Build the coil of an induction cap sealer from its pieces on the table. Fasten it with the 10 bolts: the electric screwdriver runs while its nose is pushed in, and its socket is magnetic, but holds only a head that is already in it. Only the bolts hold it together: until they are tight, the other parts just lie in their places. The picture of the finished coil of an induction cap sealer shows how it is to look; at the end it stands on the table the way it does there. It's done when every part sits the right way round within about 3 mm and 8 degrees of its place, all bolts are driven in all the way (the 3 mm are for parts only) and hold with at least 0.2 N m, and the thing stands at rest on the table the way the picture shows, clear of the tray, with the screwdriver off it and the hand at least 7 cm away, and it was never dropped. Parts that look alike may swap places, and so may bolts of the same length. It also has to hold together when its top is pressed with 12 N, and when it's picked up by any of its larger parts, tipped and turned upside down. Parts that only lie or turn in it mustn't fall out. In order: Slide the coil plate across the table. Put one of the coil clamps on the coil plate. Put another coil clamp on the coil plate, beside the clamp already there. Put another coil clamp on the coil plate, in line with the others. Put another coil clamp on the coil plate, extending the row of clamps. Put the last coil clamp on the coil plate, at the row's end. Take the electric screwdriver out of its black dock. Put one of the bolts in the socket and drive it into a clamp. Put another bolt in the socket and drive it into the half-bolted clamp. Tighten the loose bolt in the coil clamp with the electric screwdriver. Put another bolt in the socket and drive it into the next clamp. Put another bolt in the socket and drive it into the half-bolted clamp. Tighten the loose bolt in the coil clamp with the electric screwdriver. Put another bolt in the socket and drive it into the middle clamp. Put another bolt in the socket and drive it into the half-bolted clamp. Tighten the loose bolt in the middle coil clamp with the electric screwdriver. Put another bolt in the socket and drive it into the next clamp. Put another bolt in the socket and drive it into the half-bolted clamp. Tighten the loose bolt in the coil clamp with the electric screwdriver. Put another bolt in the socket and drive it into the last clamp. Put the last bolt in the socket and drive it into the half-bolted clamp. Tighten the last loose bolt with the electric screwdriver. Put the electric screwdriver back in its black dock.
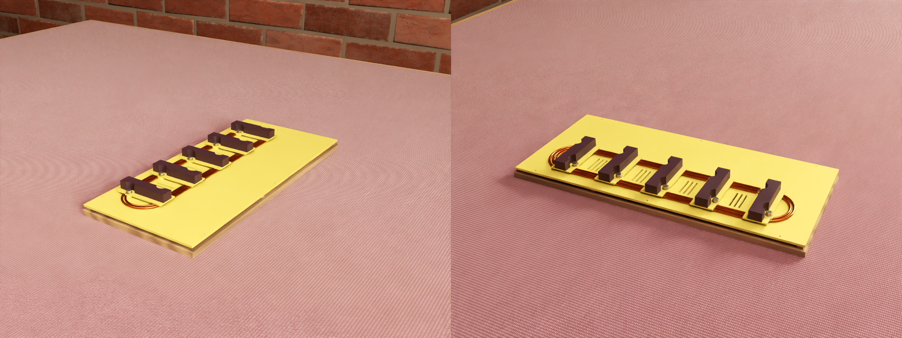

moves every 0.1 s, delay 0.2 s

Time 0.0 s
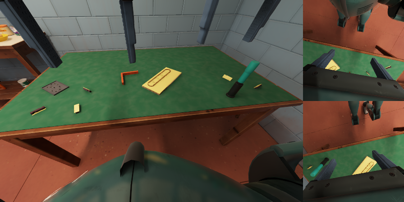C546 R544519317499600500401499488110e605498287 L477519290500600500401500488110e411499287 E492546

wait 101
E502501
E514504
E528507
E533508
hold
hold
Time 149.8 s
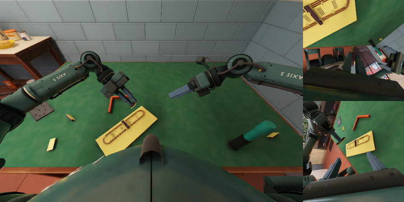C548 R523575322421561500550564558078e624538273 L479584318564569466576446535012e389561287 E500548

R542512512478521490500 L472533490504485526500
R541512511479522490500 L473532491506484525500
R543513512480523490500 L473533490507484525500
R543512512481523490500 L475530490507484523500
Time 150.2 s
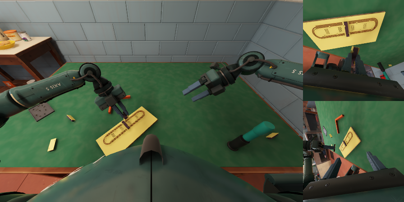C548 R541582327430572500571569516078e626536268 L467600313538590480583476550012e384557283 E500548

R543513512482524489500 L478528492507486519500
R543513512483525489500 L483526494506489514500
R542513512484525490500 L490524496504493509500
R542512511485526490500e499495501 L495521498503497505500
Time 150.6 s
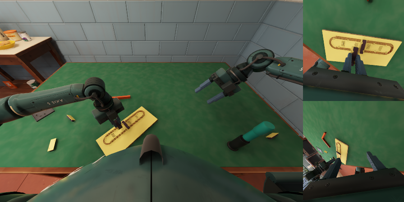C548 R560587332442582500578555471078e627535266 L457613309509599495574497568012e383557281 E500548

R543512510485527490500 L498517499501499502500
R543511507486527491500 L500510500
R542511503488527491500 L500504500
R543512500489528491500
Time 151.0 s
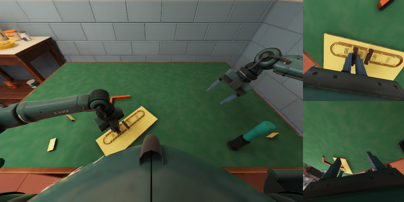C548 R579592337455589500565533431078e627533266 L454622308500600500569500572012e384561281 E500548

R542512496489528491500
R542513492490528492500 L500500500
R542513488491529492500
R541513484492529492500
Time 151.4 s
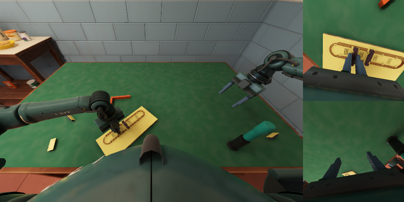C548 R597597337467594500533512406078e628534264 L454623308500600500569500572012e384561281 E500548

R542514480493529493500
R542514477493529493500
R542513474494530493500
R541512473495530494500
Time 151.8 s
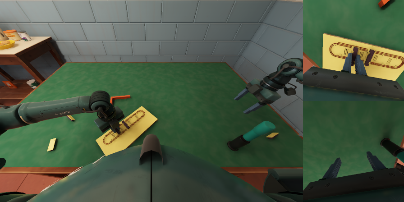C548 R615603331478597500491498400078e631536256 L454623308500600500569500572012e384561281 E500548

R541513472495530494500
R542513472496530493500
R542513473497530493500
R540513473498529494500
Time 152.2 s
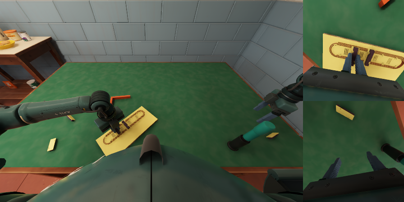C548 R634609319487599500447493415078e633539246 L454623308500600500569500572012e384561281 E500548

R540514473498529494500e501509482
R533515478499524495500
R522518486499516496500
R511518493500509498500
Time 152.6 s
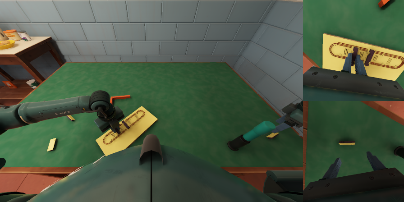C548 R651614307496600500415497447078e634542237 L454623308500600500569500572012e384561281 E500548

R504516497
R501511499
R500505500
hold
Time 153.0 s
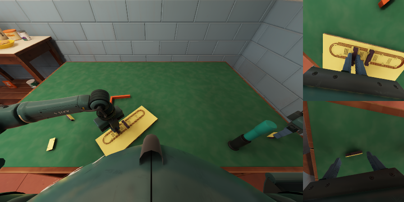C548 R658621303500600500408500461078e634541236 L454622308500600500569500572012e384561281 E500548

hold
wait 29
L500502500
L500504500501499500500
L500506500
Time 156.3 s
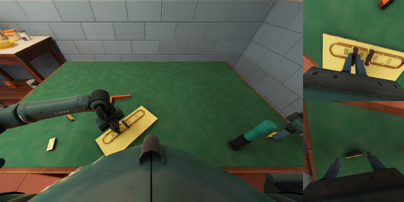C548 R658622303500600500408500461078e634541236 L454622308500600500569500572012e384561281 E500548

L500506500
L501505501500500501500
L501505501
L500504500
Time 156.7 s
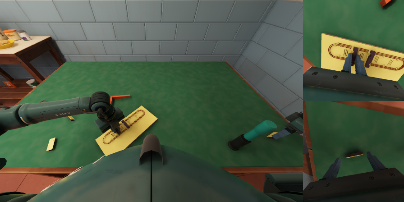C548 R658622303500600500408500461078e634541236 L454624308500600500568500573012e384562280 E500548

hold
L500501500
L500501500
hold
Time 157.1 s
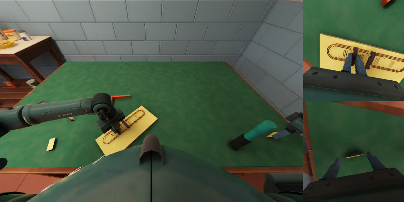C548 R658622303500600500408500461078e634541236 L454626308499600500568500573012e385562281 E500548

hold
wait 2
Le501515492
hold
L500501500
